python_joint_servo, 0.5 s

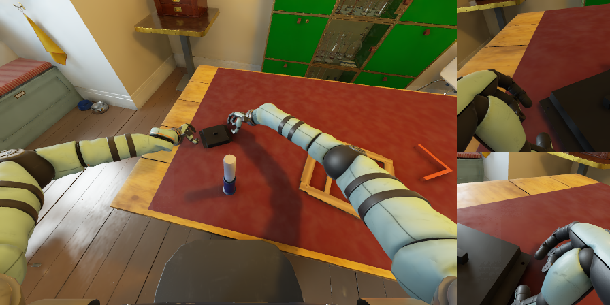R joints 67 26 -55 53 99 -41 25, 650 -6 17, -18 56 -81, 95 31 0, 23, tips 14 15 91, 14 64 92, 5 36 62. L joints 64 55 -76 96 32 -44 131, 601 139 17, 18 -56 -81, -95 -31 0, 23, tips 14 -15 90, 14 -64 91, 5 -37 62. Torso joints 197. Base. Head 0 46. Camera 168 1 543, 55 0 -84, 0 -100 0
right.servo_j([1.176, 0.454, -0.961, 0.929, 1.721, -0.718, 0.438])
right.gripper.move(0.023)
right.move_thumb(0.014, 0.015, 0.091)
right.move_index(0.014, 0.064, 0.092)
right.move_middle(0.005, 0.036, 0.062)
left.servo_j([1.120, 0.964, -1.319, 1.681, 0.565, -0.765, 2.281])
left.gripper.move(0.023)
left.move_thumb(0.014, -0.015, 0.090)
left.move_index(0.014, -0.064, 0.091)
left.move_middle(0.005, -0.037, 0.062)
torso.move(0.197)
base.move(0.000, 0.000, 0.000)
head.move(-0.002, 0.802)

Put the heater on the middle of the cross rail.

right.servo_j([1.150, 0.415, -0.944, 0.871, 1.730, -0.698, 0.362])
right.move_index(0.014, 0.063, 0.092)
left.servo_j([1.096, 0.920, -1.309, 1.631, 0.532, -0.750, 2.287])
left.move_thumb(0.013, -0.015, 0.090)
head.move(-0.004, 0.802)
